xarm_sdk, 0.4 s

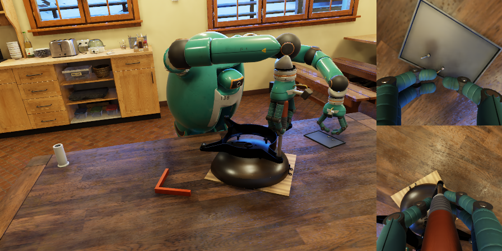R 583 -248 254, 2 0 -100, 0 -100 0, 18, tips 0 -18 145, 12 16 146, -12 18 146. L 515 264 23, -1 0 -100, -99 -16 1, 9, tips 0 14 130, 12 -12 131, -12 -12 130. Base. Camera 1001 -917 614, -73 55 -41, 63 77 -8
right.set_servo_cartesian([582.8, -247.9, 253.7, 179.8, -0.9, 0.2])
right.set_gripper_position(120)
right.move_thumb(0.0, -18.2, 145.4)
right.move_index(11.5, 15.8, 146.0)
right.move_middle(-11.5, 17.7, 146.2)
left.set_servo_cartesian([514.7, 264.3, 23.1, 179.7, 0.2, -80.9])
left.set_gripper_position(58)
left.move_thumb(0.0, 13.6, 129.9)
left.move_index(11.5, -12.0, 130.6)
left.move_middle(-11.5, -12.2, 130.4)
base.move(0.0, 0.0, 0.0)

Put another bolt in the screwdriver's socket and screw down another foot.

right.set_servo_cartesian([582.8, -248.1, 247.8, 179.9, -0.7, 0.2])
right.set_gripper_position(20)
right.move_thumb(0.0, 2.7, 135.6)
right.move_index(11.5, 0.8, 140.0)
right.move_middle(-11.5, -1.8, 138.7)
left.set_servo_cartesian([515.2, 264.1, 12.2, 179.7, 0.2, -80.9])
left.set_gripper_position(59)
left.move_thumb(0.0, 13.5, 129.9)
left.move_index(11.5, -12.3, 130.7)
left.move_middle(-11.5, -12.5, 130.6)
base.move(-0.2, 0.1, 0.0)
